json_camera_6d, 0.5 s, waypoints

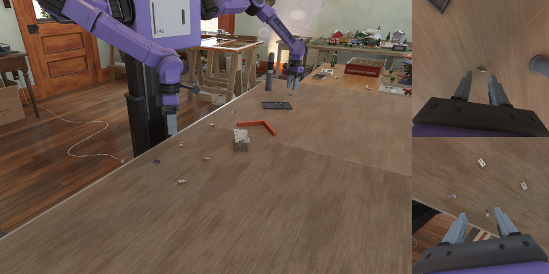R -114 -36 962, 0 89 45, 13 44 -89, 60. L 496 -290 1636, 0 90 44, -48 -39 79, 37. Base. Camera 524, 0 -89 -45
{"right": {"position": [-0.114, -0.036, 0.962], "rotation": [0.991, -0.061, 0.115, 0.130, 0.442, -0.887], "gripper": 0.060}, "left": {"position": [0.496, -0.290, 1.636], "rotation": [-0.877, 0.208, -0.433, -0.480, -0.387, 0.787], "gripper": 0.037}, "base": [0.000, 0.000, 0.000]}

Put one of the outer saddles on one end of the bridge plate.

{"right": {"position": [-0.114, -0.035, 0.962], "rotation": [0.991, -0.060, 0.115, 0.130, 0.442, -0.887], "gripper": 0.060}, "left": {"position": [0.497, -0.262, 1.654], "rotation": [-0.876, 0.212, -0.433, -0.482, -0.387, 0.786], "gripper": 0.037}, "base": [0.000, 0.000, 0.000]}
